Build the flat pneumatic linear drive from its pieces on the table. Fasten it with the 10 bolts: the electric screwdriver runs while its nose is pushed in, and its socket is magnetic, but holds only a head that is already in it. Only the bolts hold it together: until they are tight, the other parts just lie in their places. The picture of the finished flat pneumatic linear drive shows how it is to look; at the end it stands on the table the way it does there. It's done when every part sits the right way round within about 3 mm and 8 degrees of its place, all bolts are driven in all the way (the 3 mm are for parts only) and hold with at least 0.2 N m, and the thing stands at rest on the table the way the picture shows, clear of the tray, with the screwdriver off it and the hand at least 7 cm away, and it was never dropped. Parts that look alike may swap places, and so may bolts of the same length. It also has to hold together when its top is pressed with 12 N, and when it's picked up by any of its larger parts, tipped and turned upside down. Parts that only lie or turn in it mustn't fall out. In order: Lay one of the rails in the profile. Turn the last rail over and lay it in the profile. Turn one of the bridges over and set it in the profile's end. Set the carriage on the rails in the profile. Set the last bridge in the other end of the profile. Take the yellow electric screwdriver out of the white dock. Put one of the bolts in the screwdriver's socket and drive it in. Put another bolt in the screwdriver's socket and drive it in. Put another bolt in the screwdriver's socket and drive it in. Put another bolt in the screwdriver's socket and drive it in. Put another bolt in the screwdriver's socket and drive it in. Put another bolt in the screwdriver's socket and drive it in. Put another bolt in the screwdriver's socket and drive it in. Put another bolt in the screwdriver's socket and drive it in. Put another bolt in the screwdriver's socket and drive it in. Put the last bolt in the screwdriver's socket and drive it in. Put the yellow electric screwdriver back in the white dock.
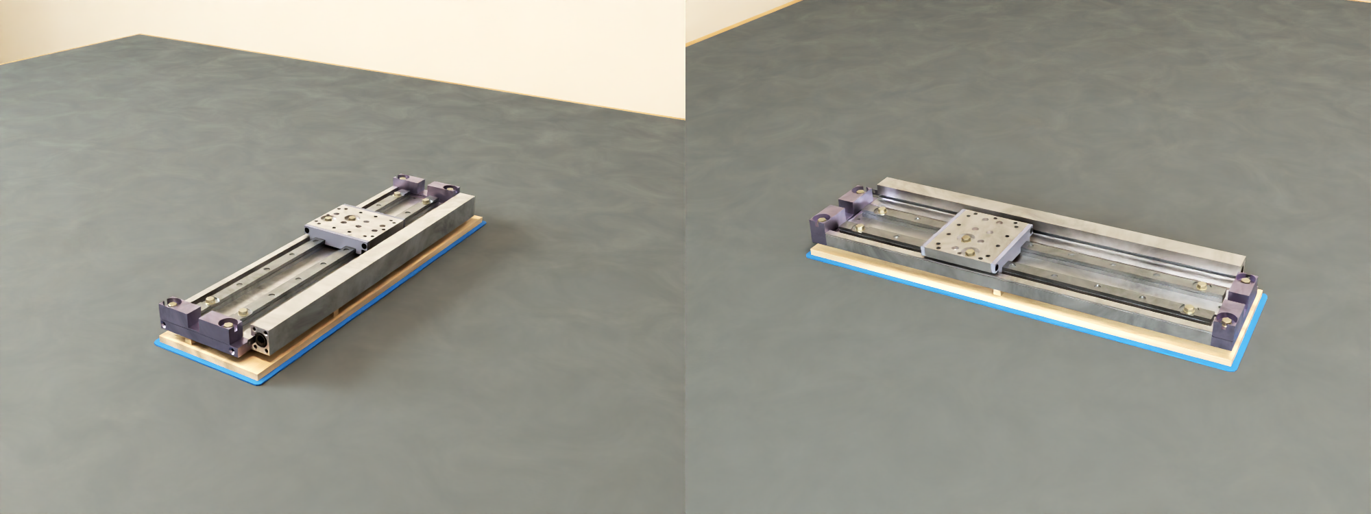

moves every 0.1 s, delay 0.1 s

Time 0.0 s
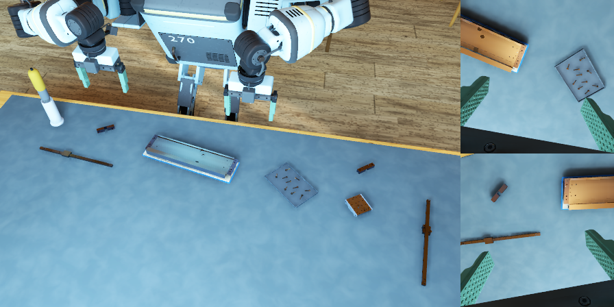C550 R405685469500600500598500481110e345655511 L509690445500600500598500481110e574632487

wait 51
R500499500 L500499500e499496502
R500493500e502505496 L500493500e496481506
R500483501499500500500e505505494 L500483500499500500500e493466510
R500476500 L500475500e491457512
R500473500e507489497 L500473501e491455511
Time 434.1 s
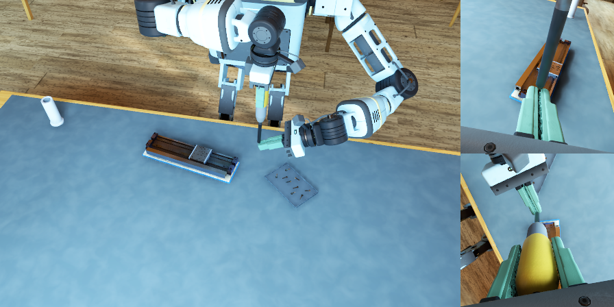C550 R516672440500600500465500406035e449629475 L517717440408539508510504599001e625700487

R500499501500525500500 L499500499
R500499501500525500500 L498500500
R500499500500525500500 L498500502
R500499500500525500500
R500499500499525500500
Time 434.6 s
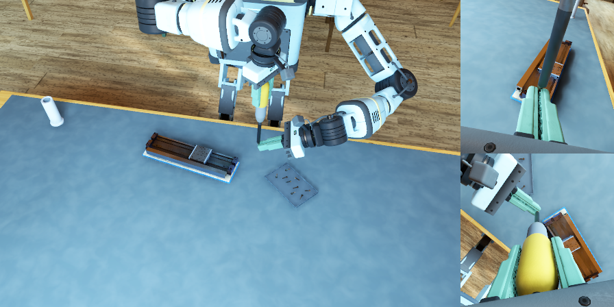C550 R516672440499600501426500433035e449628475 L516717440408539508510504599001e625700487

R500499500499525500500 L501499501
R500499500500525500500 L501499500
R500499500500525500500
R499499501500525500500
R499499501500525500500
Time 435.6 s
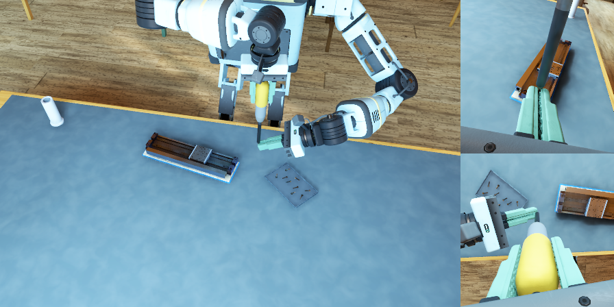C550 R516672441500600500400500501035e448625476 L517717440408539508510504599001e625700487

hold
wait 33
R499499500500493500500 L501499500
R499499500501482500500 L502499501
R499500500501476501500
R500500500500475501500 L500499502
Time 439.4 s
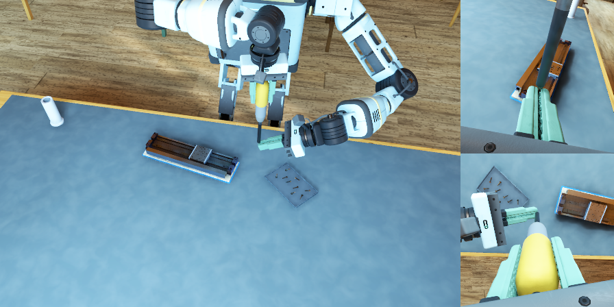C550 R516672440500600501401500484035e448626476 L517717440408539508510504599001e626700487

R501500500500475500500 L498499501
R500500500500475500500 L497499500
R500500500500474500500 L498499498
R500500500500474500500 L500499497
R500500500500475500500 L502499498
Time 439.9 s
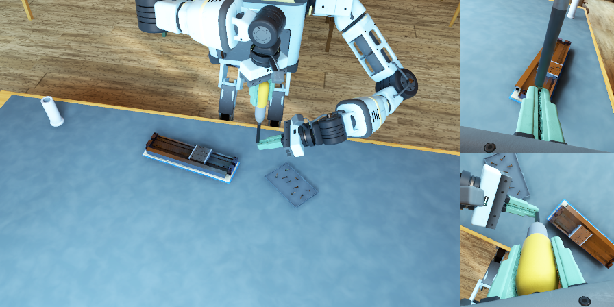C550 R516672440499600500420499440035e449628475 L516717440408539508510504599001e625700486

R500500501500475500500 L503499499
R500501501500475500500
R500501501501475500500e499500500 L501500502
R500501501501475500500 L499499503
R500500500500475500500 L498499502
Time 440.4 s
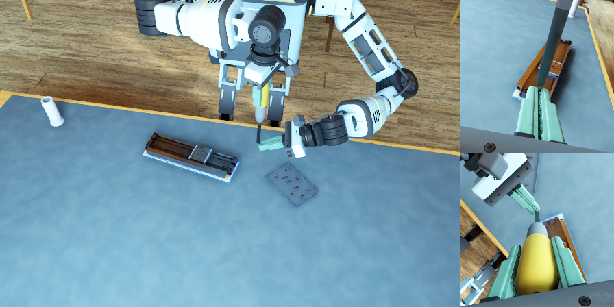C550 R516672440499600500452500412035e448629475 L517717440408539508510504599001e625699487

R500500500500475500500
R500500500500475500500 L498498500
R501500500500475500500 L499499499
R501500501500475500500
R500501501500475500500 L501500500
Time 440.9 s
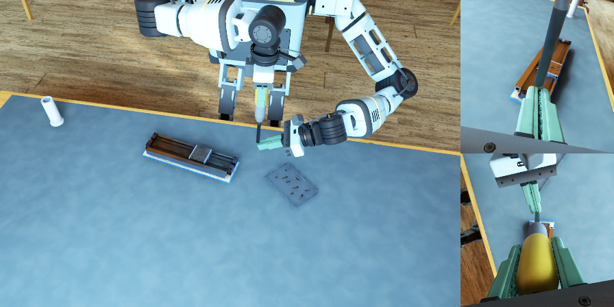C550 R516672440499600500497500400035e449630475 L516717440408539508510504599001e625700487

R500500500500475500500
R500500500501475500500
R500500500501475500500
R500500500500482500500
hold
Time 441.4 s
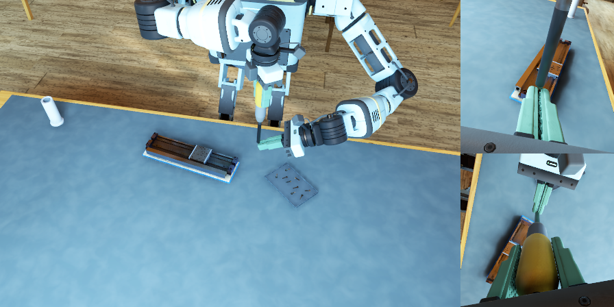C550 R516672440499600499546500411035e448632474 L517717440408539508510504599001e625700487

R500499500500499500500
hold
R500500500
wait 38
L500501500
L500504500
L501510500
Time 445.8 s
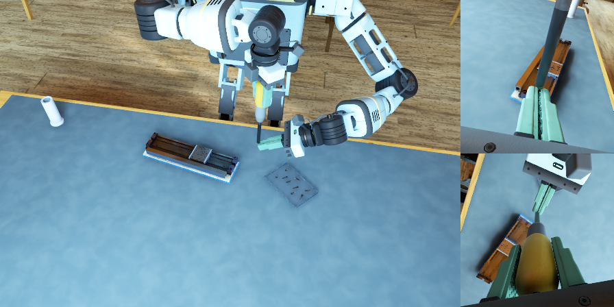C550 R516672440499600499549500413035e448632474 L517717440408539508510504599001e625700487

L501514500
L501514500
L500511500
L500507500
hold
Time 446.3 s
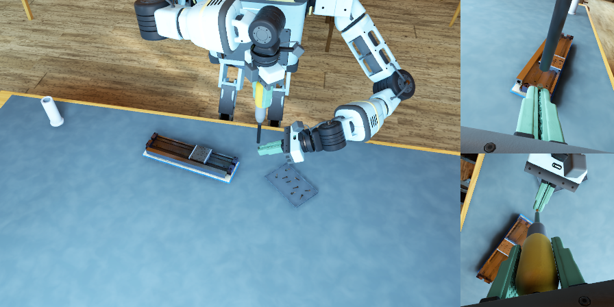C550 R516673440499600499549500413035e448632474 L517723440408539508510504599001e624702488

hold
hold
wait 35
L500497500500500502500
L499493500501500505500
L498490501502500508500
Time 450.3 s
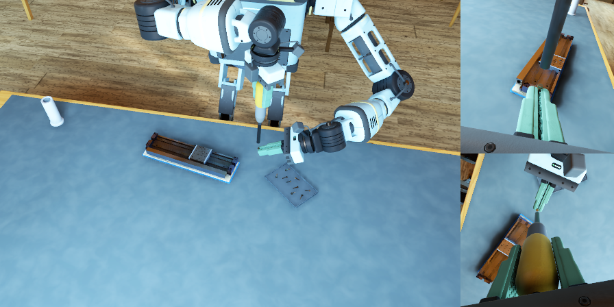C550 R516673440499600499549500413035e448632474 L517722440407536508510504599001e624703489

L499488501503500509500
L499489500502500507500
L500492500501500504500
L500495500
hold
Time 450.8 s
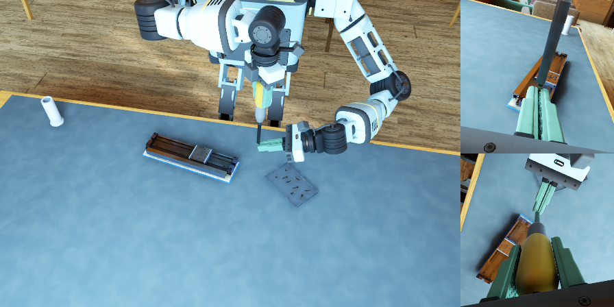C550 R516673440499600499549500413035e448632474 L516717440404526509509502600001e623705491

R500499500500508500500 L499499501
R500499500500519500500 L498499502
R500499500500525500500 L499499502
R500499500500525500500 L502499501
R501499501500525500500 L503500500
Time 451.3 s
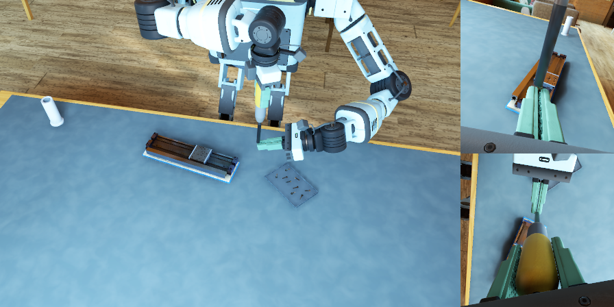C550 R516672440499600500523500403035e449631474 L516717441404526509509502600001e623705491

R501499501500525500500 L503500498
R500499500500525500500 L501501497
R499499500500525500500 L499500497
R499499500500525500500 L497500499
R500498500499525500500 L496501500
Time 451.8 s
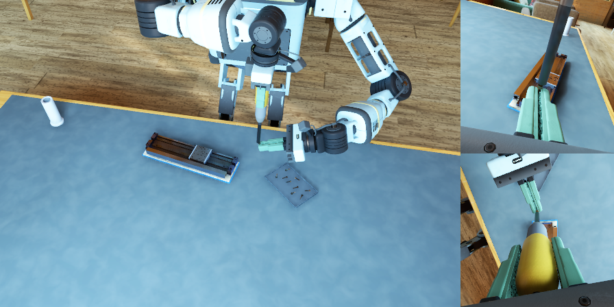C550 R516672440499600500472500404035e449630475 L516717440404526509509502600001e623705490

R500498500499525500500 L497500501
R499499501500525499500 L500499501
R499499501500525499500 L501499502
R500499500500525500500 L502499502
R501499500500525500500
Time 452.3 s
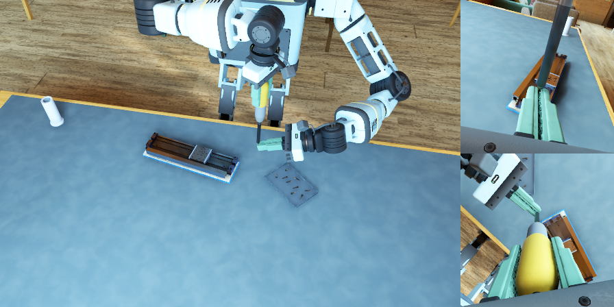C550 R516672440499600500431499428035e448628475 L516717440404526509509502600001e623705491

R501500500500526500500e501494502 L502500499
R500500500500526500500
R500499500500525500500 L500500499
R500498500500525500500
R500500500500525500500 L499500501
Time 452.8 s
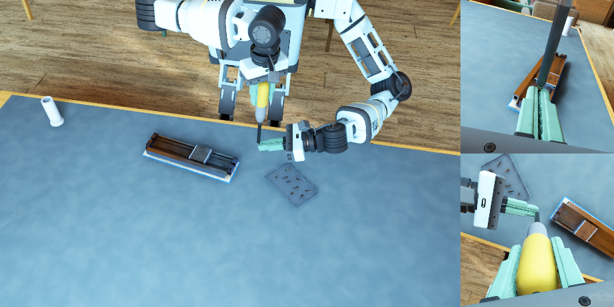C550 R516672440500600500407500463035e448627476 L516717440404526509509502600001e624705490

R500500499500525500500
R500499500500524500500 L499500501
R500499500500517500500
hold
L500500500
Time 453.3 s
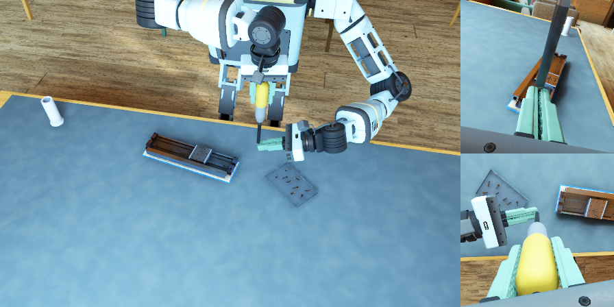C550 R516672440500600500400500501035e449625476 L516717440404526509509502600001e623705490

hold
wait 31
R500499500500499500500
R500499500500490500500 L500500499
R500499500500480500500 L501499499
R500499501500475500500
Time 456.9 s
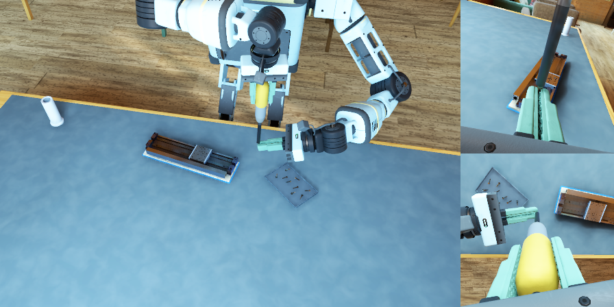C550 R516672440500600500401500486035e449626476 L516717440404526509509502600001e623705490

R500499501500475500500 L502500501
R500499501500475500500 L501500502
R500499500500475500500 L500499502
R500499500500475500500 L498499501
R500500500500475500500 L498499501
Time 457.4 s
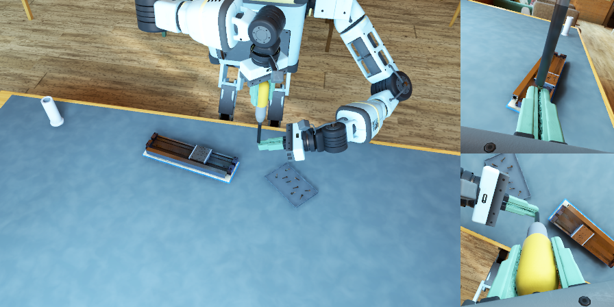C550 R516672440500600500416500446035e448627475 L517717441404526509509502600001e624705491

R500500500500474500500 L498499499e498498499
R499500500500475500500 L498499498500500501500
R500500500499475500500 L500499498
R500501501500474500500 L501501499
R500499501500475500500 L502499499
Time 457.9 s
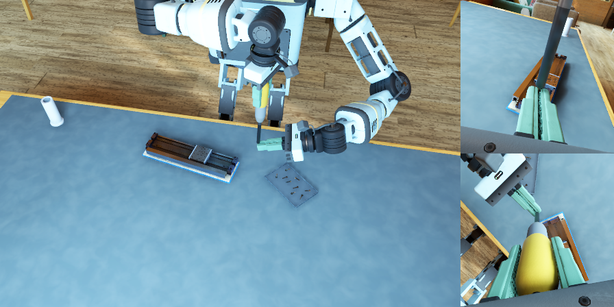C550 R516672440499600499450499413035e448629475 L516717440404525509509502600001e623705490

R500499500501475500500 L502500501
R500499500501475501500
R500499499500475500500 L500501502
R500499499499475499500 L499501501
R500499500500501500500 L500500500
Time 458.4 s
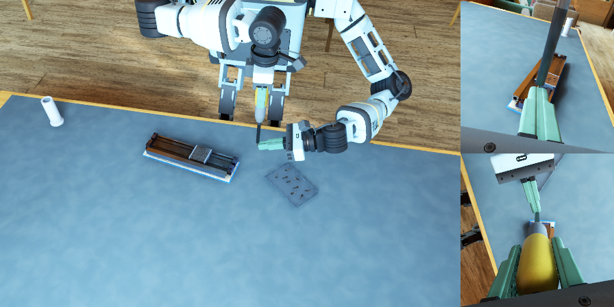C550 R516673440499600500500500400034e449631474 L516717440404525508509502600000e623705491

hold
hold
hold
hold
hold
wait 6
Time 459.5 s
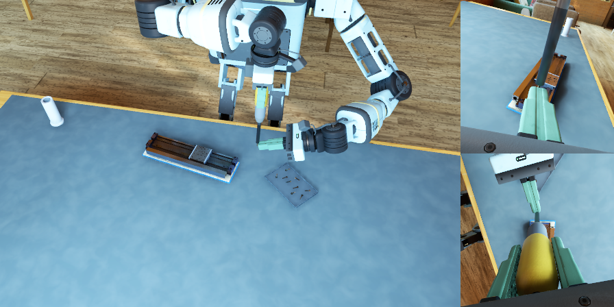C550 R516673440498600500489500401034e449630475 L517717440404525509509502600000e623705491

hold
hold
hold
hold
hold
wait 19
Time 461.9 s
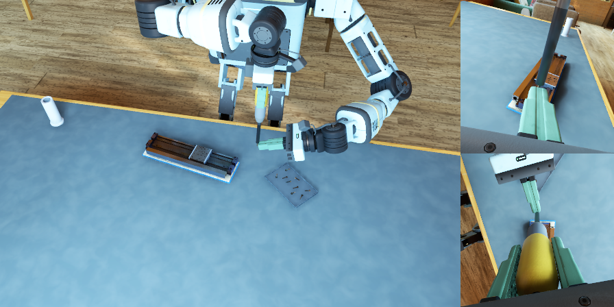C550 R516673440498600500489500401034e449630475 L517717440404525509509502600000e623705491

hold
hold
hold
hold
hold
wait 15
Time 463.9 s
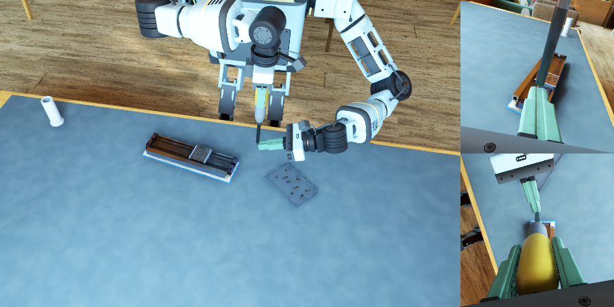C550 R516673440498600500489500401034e449630475 L517717440404525509509502600000e623705491

hold
hold
hold
hold
hold
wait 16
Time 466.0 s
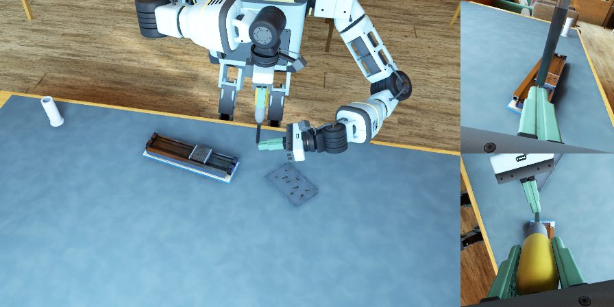C550 R516673440498600500489500401034e449630475 L517717440404525509509502600000e623705491

hold
hold
hold
hold
hold
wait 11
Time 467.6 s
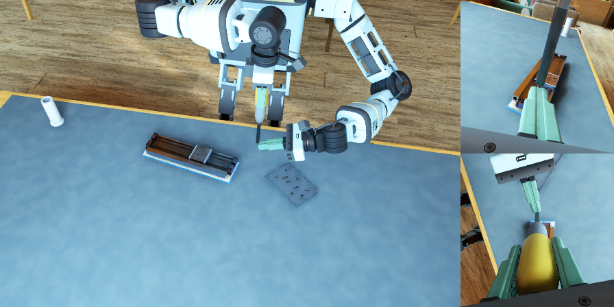C550 R516673440498600500489500401034e449630475 L517717440404525509509502600000e623705491

hold
hold
hold
hold
hold
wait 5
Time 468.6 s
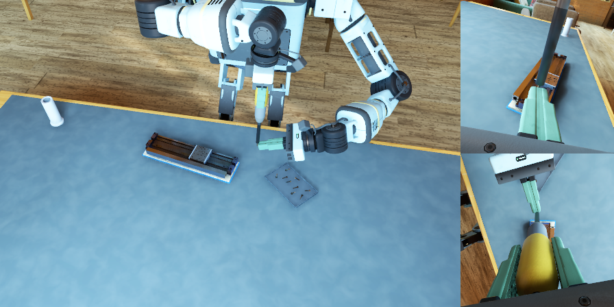C550 R516673440498600500489500401034e449630475 L517717440404525509509502600000e623705491

hold
hold
hold
hold
hold
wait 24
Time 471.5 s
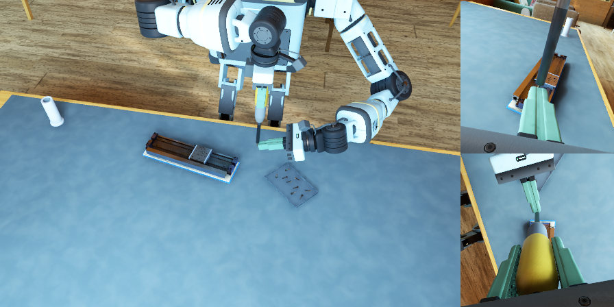C550 R516673440498600500489500401034e449630475 L517717440404525509509502600000e623705491

hold
hold
hold
hold
hold
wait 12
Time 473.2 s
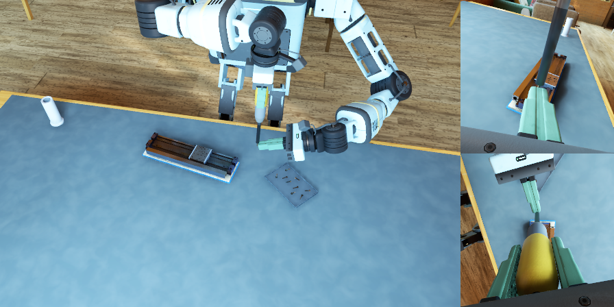C550 R516673440498600500489500401034e449630475 L517717440404525509509502600000e623705491

hold
hold
hold
hold
hold
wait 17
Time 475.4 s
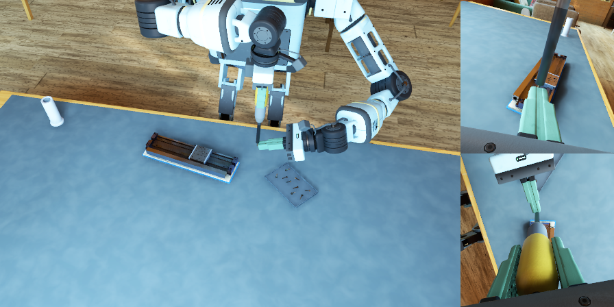C550 R516673440498600500489500401034e449630475 L517717440404525509509502600000e623705491

hold
hold
hold
hold
hold
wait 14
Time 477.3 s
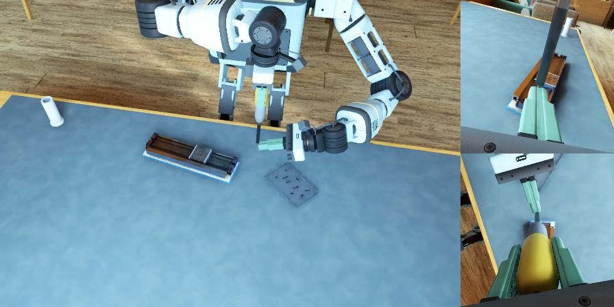C550 R516673440498600500489500401034e449630475 L517717440404525509509502600000e623705491

hold
hold
hold
hold
hold
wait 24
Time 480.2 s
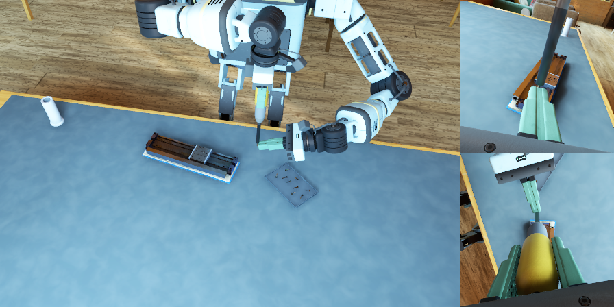C550 R516673440498600500489500401034e449630475 L517717440404525509509502600000e623705491

hold
hold
hold
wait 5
L500500500500500500514
L500500500500500500512
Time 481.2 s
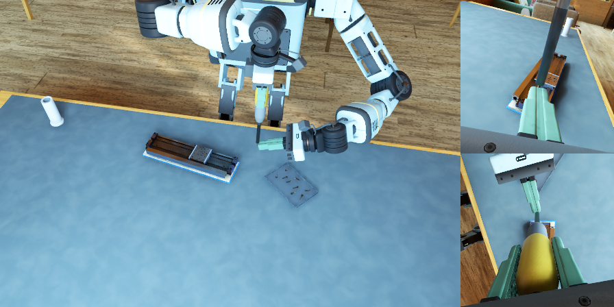C550 R516673440498600500489500401034e449630475 L517717440404525509509502600000e623705491

hold
hold
L501500500
L503499500
L507500500502499499500
L511501499505498497500
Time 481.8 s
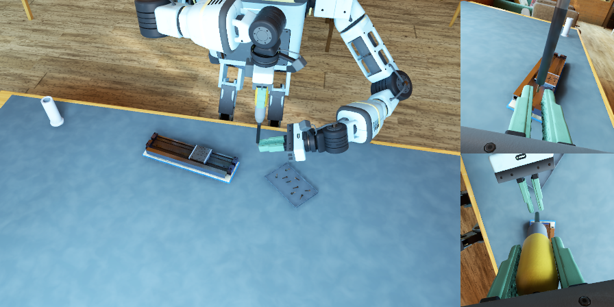C550 R516673440498600500489500401034e449630475 L518717440404526508509501600012e625704491

R499500501 L514503497511496494500
R496502502 L515506495518494490500
R491507504 L514509495524491486500
R485512507 L512510494528487483500
R479517510 L511511493531484482500
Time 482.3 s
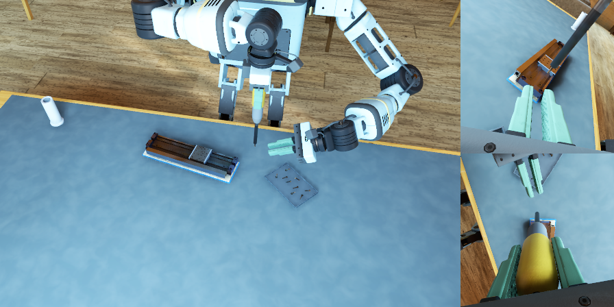C550 R512676442498600500489500401034e444632474 L525720438409542507491465593012e630696488

R472521511500500499500 L511511491531482481500
R468525512 L512512491530480481500
R468527512 L512511492529478482500
R472528512 L513512493528477482500
R479526510 L513512493526475482500
